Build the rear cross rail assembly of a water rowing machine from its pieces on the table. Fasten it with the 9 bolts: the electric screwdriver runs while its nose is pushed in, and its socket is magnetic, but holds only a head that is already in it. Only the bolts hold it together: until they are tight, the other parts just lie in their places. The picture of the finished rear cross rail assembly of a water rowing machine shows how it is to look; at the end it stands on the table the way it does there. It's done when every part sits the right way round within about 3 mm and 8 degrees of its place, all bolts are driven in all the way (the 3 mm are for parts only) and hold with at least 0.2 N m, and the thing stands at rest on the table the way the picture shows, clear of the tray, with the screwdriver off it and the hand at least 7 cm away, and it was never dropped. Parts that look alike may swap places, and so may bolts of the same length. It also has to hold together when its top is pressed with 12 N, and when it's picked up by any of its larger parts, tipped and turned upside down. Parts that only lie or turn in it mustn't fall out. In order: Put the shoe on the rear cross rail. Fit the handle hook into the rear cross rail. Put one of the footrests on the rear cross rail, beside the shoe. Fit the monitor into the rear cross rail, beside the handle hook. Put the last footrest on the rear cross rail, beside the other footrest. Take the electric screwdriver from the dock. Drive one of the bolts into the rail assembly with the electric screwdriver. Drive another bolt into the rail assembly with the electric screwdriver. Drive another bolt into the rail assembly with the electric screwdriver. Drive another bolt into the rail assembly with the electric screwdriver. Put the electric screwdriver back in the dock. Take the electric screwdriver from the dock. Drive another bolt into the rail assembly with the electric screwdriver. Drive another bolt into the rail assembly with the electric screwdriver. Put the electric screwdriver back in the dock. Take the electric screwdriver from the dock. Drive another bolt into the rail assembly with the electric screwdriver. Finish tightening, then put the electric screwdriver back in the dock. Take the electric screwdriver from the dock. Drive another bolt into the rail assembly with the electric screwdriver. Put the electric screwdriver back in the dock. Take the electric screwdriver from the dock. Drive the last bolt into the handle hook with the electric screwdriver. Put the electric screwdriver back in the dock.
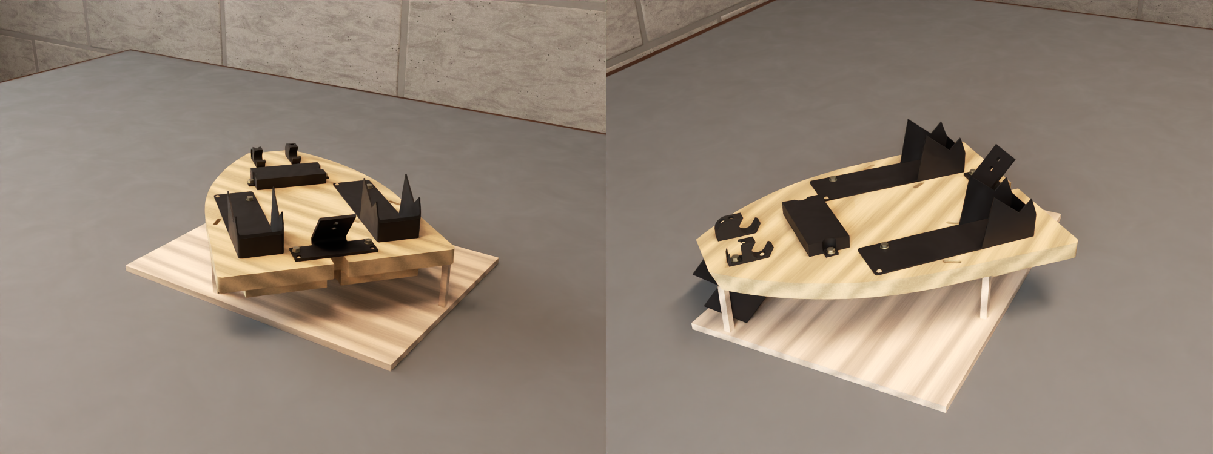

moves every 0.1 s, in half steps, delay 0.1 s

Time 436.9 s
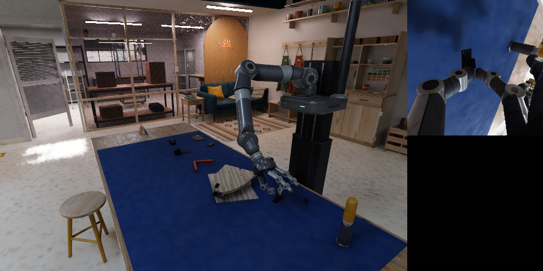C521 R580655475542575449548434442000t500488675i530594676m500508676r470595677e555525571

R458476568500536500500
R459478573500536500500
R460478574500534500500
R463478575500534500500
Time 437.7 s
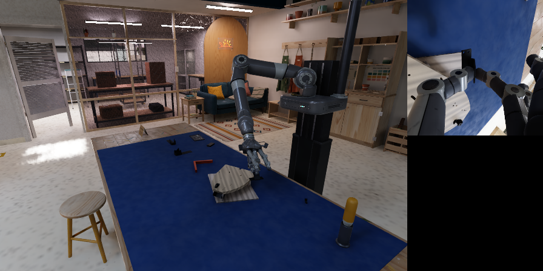C521 R562646508508576435510435425000t500488675i530594676m500508676r470595677e556519617

R467488574500534500500
R471488571500534500500e537518602
R472490567500536500500e540526599
R477494563500536500500e542526585
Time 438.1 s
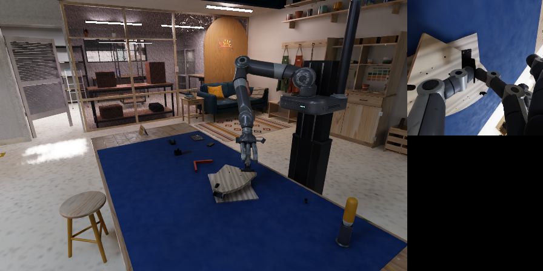C521 R555644522492576435492435425000t500488675i530594676m500508676r470595677e562520634

R480494558498536501500
R486494556500536500500
R487494550500534500500
R489502543500532500500
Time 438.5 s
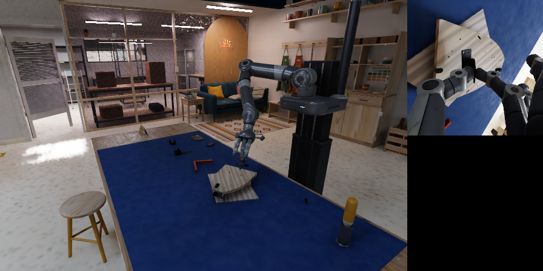C521 R551642536475576440471435430000t500488675i530594676m500508676r470595677e571526652

R491512530501524502500
R494522518501516502500
R498526507500510500500
R498524501
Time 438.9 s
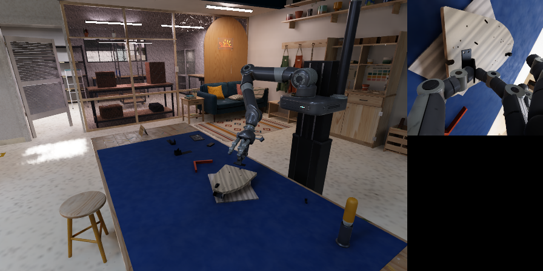C521 R549646542465576445460435436000t500488675i530594676m500508676r470595677e577534659

R500516500
hold
R502502499
hold
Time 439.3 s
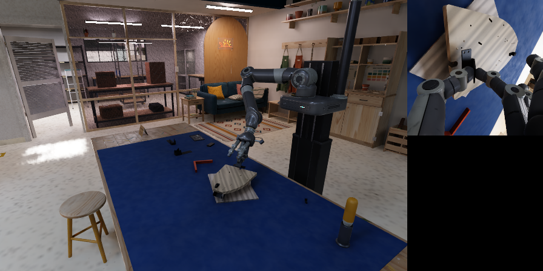C521 R548649542465576445459435436000t500488675i530594676m500508676r470595677e577538660

hold
R500498500
hold
hold
hold
